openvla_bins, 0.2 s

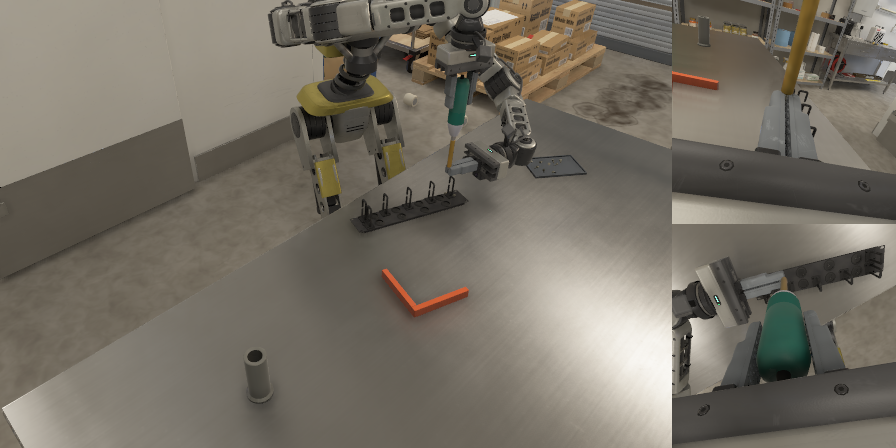R 263 -266 1179, 0 79 62, -92 25 -31, 36. L 273 -128 1293, -90 26 -35, -43 -56 71, 2. Base. Camera 1590, 0 -78 -62

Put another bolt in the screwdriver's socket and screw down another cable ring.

128 128 128 128 128 128 60 128 129 128 128 127 129 39 128 128 128
